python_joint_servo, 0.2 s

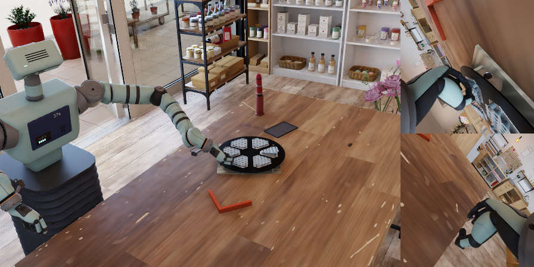R joints 21 91 -11 130 84 -68 62, 451 -319 151, 0 1 -100, 98 18 0, 18, tips 14 18 91, 14 60 92, 5 36 62. L joints 52 70 -59 82 24 -52 25, 640 496 45, 33 81 -49, -87 46 16, 0, tips 15 -35 90, 17 -45 91, 6 -37 57. Torso joints 187. Base. Camera 1495 -749 1007, -56 68 -48, 79 60 -7
right.servo_j([0.373, 1.593, -0.196, 2.270, 1.467, -1.195, 1.085])
right.gripper.move(0.018)
right.move_thumb(0.014, 0.018, 0.091)
right.move_index(0.014, 0.060, 0.092)
right.move_middle(0.005, 0.036, 0.062)
left.servo_j([0.915, 1.214, -1.034, 1.434, 0.425, -0.907, 0.440])
left.gripper.move(0.000)
left.move_thumb(0.015, -0.035, 0.090)
left.move_index(0.017, -0.045, 0.091)
left.move_middle(0.006, -0.037, 0.057)
torso.move(0.187)
base.move(0.000, 0.000, 0.000)

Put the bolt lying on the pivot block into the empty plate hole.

right.servo_j([0.374, 1.593, -0.196, 2.270, 1.467, -1.196, 1.086])
right.move_thumb(0.013, 0.018, 0.091)
right.move_middle(0.005, 0.036, 0.063)
left.servo_j([0.914, 1.210, -1.034, 1.430, 0.421, -0.904, 0.441])
left.move_thumb(0.015, -0.036, 0.090)
left.move_index(0.017, -0.043, 0.090)
